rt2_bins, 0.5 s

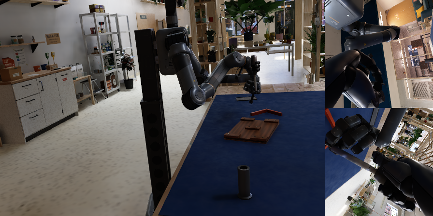R 533 -31 309, 96 0 -28, -3 99 -12, 0, tips 68 94 79, 23 31 74, 6 27 63, -12 25 61. L 488 -36 188, 29 -96 -6, 82 27 -50, 0, tips 17 -40 107, 24 -51 109, 6 -44 68, -13 -41 61. Base. Camera 112 -1692 576, -10 96 -25, 99 7 -11

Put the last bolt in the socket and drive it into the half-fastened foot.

0 129 127 127 128 128 109 255 128 128 128 128 128 128 128 128 128 128 128 128 128 128 128 128 128 128 255 127 128 128 128 128 128 128 128 128 128 128 128 128 128 128
